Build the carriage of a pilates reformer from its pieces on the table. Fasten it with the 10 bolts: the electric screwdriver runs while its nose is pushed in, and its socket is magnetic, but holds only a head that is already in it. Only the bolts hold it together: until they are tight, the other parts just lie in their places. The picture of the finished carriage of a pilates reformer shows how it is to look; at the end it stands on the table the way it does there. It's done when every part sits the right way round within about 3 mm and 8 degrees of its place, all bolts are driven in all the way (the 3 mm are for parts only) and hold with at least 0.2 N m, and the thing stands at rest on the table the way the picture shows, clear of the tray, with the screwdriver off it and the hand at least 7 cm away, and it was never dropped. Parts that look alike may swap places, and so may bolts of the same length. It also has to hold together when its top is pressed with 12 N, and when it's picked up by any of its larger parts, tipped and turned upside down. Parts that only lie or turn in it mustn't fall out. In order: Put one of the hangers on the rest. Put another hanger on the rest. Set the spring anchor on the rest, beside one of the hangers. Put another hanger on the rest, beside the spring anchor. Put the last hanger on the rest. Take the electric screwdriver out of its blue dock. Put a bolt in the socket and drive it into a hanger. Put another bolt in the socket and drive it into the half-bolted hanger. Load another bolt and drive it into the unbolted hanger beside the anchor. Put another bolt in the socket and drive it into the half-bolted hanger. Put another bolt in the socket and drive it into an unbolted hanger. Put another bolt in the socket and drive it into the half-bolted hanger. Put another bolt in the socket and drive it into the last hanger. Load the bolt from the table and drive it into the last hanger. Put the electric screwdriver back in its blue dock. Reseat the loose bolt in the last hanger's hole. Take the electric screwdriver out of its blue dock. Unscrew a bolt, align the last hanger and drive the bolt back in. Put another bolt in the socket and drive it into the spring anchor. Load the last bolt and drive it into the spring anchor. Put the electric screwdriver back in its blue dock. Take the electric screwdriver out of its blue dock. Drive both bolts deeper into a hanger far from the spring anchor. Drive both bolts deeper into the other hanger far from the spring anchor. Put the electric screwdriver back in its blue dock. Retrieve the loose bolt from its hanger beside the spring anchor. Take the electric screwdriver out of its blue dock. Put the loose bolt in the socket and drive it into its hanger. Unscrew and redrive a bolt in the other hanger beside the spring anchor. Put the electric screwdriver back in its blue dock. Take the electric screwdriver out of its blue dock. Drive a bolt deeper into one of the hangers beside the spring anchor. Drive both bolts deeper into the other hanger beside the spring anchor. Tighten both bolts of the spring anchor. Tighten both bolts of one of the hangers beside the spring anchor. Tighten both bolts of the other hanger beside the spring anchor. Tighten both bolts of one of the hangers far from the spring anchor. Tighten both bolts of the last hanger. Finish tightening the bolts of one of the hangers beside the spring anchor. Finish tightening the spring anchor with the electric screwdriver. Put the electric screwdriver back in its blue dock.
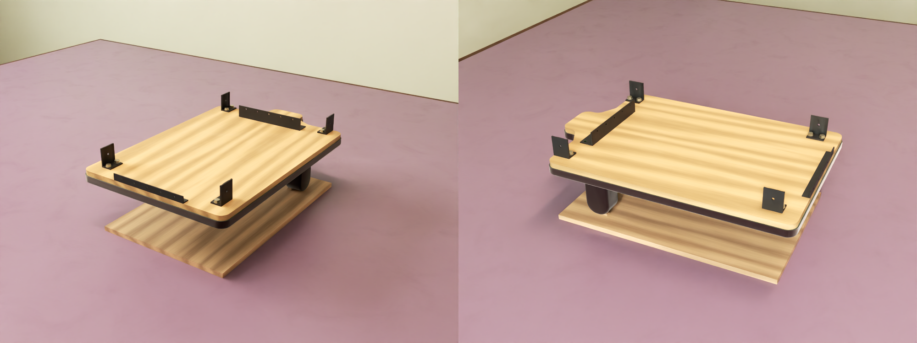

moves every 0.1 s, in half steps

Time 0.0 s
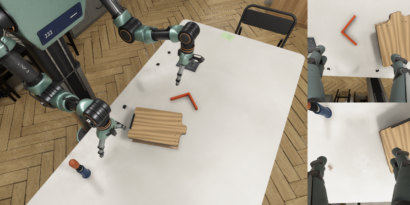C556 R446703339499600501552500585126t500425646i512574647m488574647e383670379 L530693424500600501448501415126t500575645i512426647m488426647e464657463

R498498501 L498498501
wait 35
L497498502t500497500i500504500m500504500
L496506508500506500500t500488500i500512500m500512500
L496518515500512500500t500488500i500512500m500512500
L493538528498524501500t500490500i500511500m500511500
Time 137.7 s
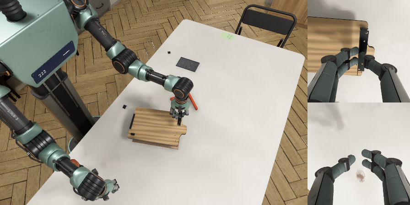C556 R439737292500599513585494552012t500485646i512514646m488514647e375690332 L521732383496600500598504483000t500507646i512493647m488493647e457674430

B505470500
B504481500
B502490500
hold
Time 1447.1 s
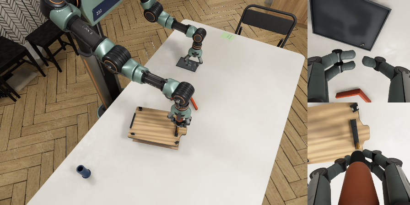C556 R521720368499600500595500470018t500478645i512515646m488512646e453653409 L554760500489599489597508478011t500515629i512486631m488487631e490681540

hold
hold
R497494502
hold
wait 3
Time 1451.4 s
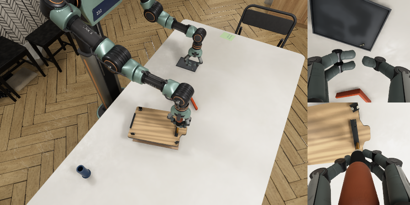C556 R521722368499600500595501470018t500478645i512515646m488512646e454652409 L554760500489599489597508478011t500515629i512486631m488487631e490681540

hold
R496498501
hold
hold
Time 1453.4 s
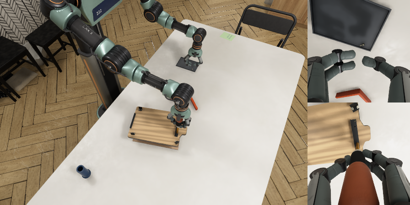C556 R521722368499600499595500470018t500478645i512515646m488512646e454653409 L554760500489599489597508478011t500515629i512486631m488487631e490681540

hold
hold
hold
hold
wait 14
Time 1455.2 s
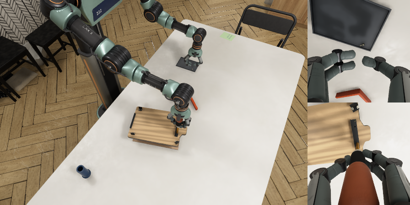C556 R521722368499600500595500470018t500478645i512515646m488512646e454653409 L554760500489599489597508478011t500515629i512486631m488487631e490681540

R497498502
hold
R496500501
hold
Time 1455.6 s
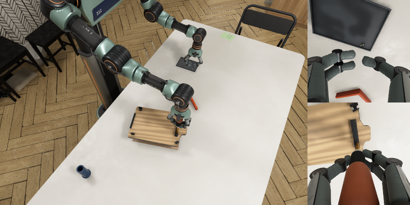C556 R521723368499600500595501470018t500478645i512515646m488512646e454652409 L554760500489599489597508478011t500515629i512486631m488487631e490681540

R496498501
hold
hold
hold
hold
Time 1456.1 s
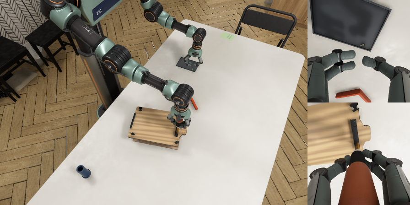C556 R521723368499600500595501470018t500478645i512515646m488512646e454652409 L554760500489599489597508478011t500515629i512486631m488487631e490681540

hold
hold
hold
hold
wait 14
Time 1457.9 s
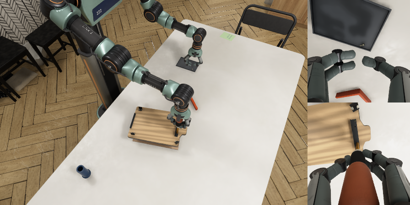C556 R521723368499600500595501470018t500478645i512515646m488512646e454652409 L554760500489599489597508478011t500515629i512486631m488487631e490681540

hold
hold
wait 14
R494498502
R492498503
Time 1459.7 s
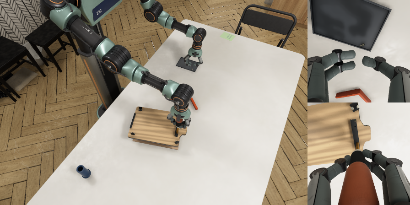C556 R521723368500600500595500470018t500478645i512515646m488512646e454652409 L554760500489599489597508478011t500515629i512486631m488487631e490681540

R492498503
R492498503
R492496503
R492496503
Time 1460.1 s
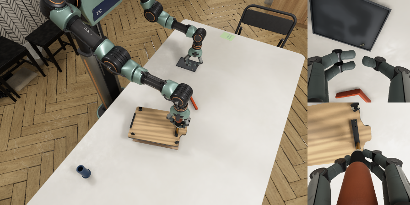C556 R520723368500600499595500470018t500478645i512515646m488512646e453654410 L554760500489599489597508478011t500515629i512486631m488487631e490681540

hold
hold
R498496501
R500496500
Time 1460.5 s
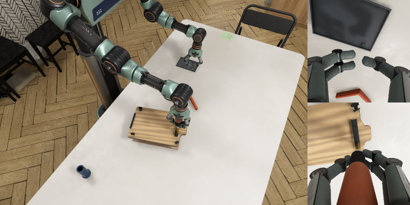C556 R520723368500600499595500470018t500478645i512515646m488512646e453654410 L554760500489599489597508478011t500515629i512486631m488487631e490681540

R500496500m500476488
hold
R498496501
hold
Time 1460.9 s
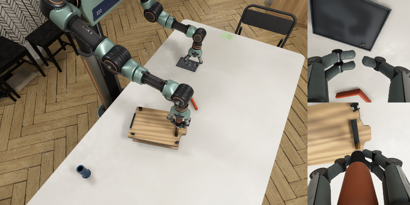C556 R521723368499600500595501470018t500478645i512515646m488512646e453653409 L554760500489599489597508478011t500515629i512486631m488487631e490681540

hold
hold
hold
hold
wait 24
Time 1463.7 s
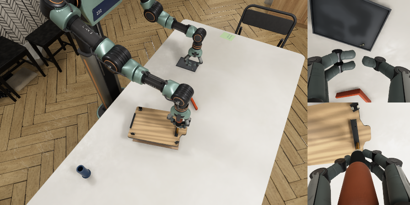C556 R521723368499600500595501470018t500478645i512515646m488512646e454652409 L554760500489599489597508478011t500515629i512486631m488487631e490681540

hold
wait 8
R497500502
R496506501
R496510501
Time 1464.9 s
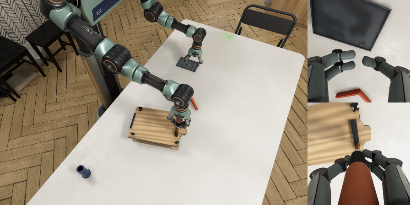C556 R521724368499600500595500470018t500478645i512515646m488512646e454652409 L553760500489599489597508478011t500515629i512486631m488487631e490681540

R496512501
R496512501
R496512501
hold
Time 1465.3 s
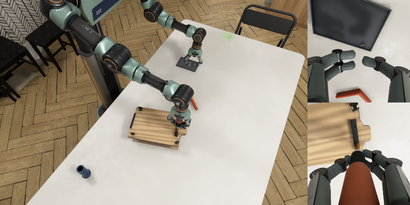C556 R521724368499600500595501470018t500478645i512515646m488512646e455651409 L554760500489599489597508478011t500515629i512486631m488487631e490681540

hold
R494510502
hold
hold
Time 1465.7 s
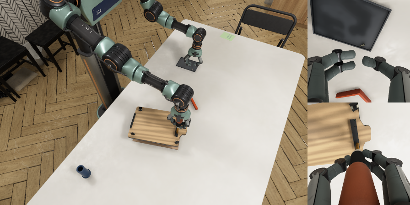C556 R521724368499600500595500470018t500478645i512515646m488512646e455651409 L553760500489599489597508478011t500515629i512486631m488487631e490681540

R496512501
R494508502
R494500502t500531485
R494496502
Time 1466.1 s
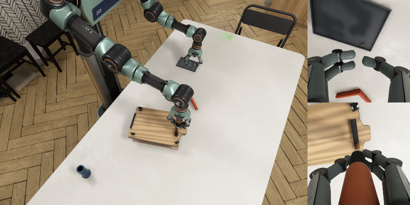C556 R521724368499600500595500470018t500478645i512515646m488512646e454651409 L554760500489599489597508478011t500515629i512486631m488487631e490681540

R494494502
R494494502
hold
hold
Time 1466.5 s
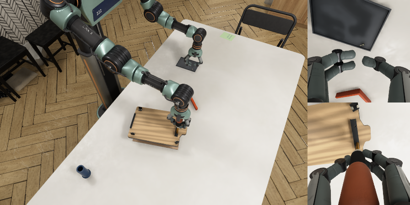C556 R521724368499600500595500470018t500478645i512515646m488512646e454653409 L554760500489599489597508478011t500515629i512486631m488487631e490681540

hold
R496500501
R498504501
R498508501
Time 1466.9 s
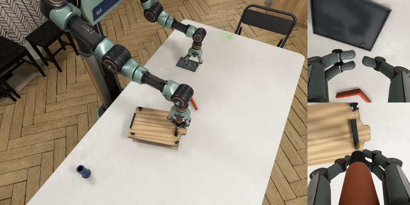C556 R521724368499600500595500470018t500478645i512515646m488512646e454652409 L553760500489599489597508478011t500515629i512486631m488487631e490681540

R498510501
R497512500
R496510501
hold
